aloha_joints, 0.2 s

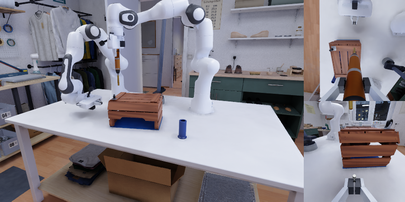R joints -24 31 8 138 61 85 12, 419 -270 94, -17 98 -12, 98 17 0, 2. L joints 50 4 7 100 -1 74 -19, 383 -135 420, 2 -2 -100, -97 -23 -1, 31. Camera 1372 523 468, -88 -38 -29, -39 92 -1
[0.876, 0.077, 0.122, 1.753, -0.013, 1.290, -0.335, 0.39, -0.424, 0.544, 0.144, 2.402, 1.068, 1.485, 0.215, 0.03]

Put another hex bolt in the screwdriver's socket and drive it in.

[0.896, 0.221, 0.142, 1.603, -0.036, 1.292, -0.294, 0.00, -0.424, 0.545, 0.144, 2.401, 1.067, 1.486, 0.215, 0.04]
